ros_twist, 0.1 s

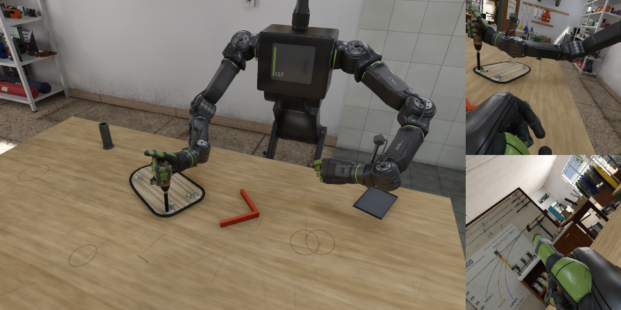R 744 -195 199, 90 44 2, 43 -88 19, 0, tips 65 95 80, 22 32 66, 6 29 60, -11 26 58, -29 44 73. L 408 204 125, -72 -37 -59, -34 93 -17, 3, tips 17 -34 107, 18 -60 108, 6 -43 74, -10 -40 66, -22 -39 59. Base. Camera 1330 255 728, -78 -32 -54, -38 93 0

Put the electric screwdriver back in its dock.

right_twist: {linear: {x: 0.000, y: 0.000, z: 0.000}, angular: {x: 0.00, y: 0.00, z: 0.00}}
right_gripper: {position: 0.000}
right_thumb: {thumb_x: 0.000, thumb_y: 0.000, thumb_z: 0.000}
right_index: {index_x: 0.000, index_y: 0.000, index_z: 0.000}
right_middle: {middle_x: 0.000, middle_y: 0.000, middle_z: 0.000}
right_ring: {ring_x: 0.000, ring_y: 0.000, ring_z: 0.000}
right_little: {little_x: 0.000, little_y: 0.000, little_z: 0.000}
left_twist: {linear: {x: 0.000, y: 0.000, z: 0.000}, angular: {x: 0.00, y: 0.00, z: 0.00}}
left_gripper: {position: 0.003}
left_thumb: {thumb_x: 0.000, thumb_y: 0.000, thumb_z: 0.000}
left_index: {index_x: 0.000, index_y: 0.000, index_z: 0.000}
left_middle: {middle_x: 0.000, middle_y: 0.000, middle_z: 0.000}
left_ring: {ring_x: 0.000, ring_y: 0.000, ring_z: 0.000}
left_little: {little_x: 0.000, little_y: 0.000, little_z: 0.000}
cmd_vel: {linear: {x: 0.000, y: 0.000}, angular: {z: 0.00}}
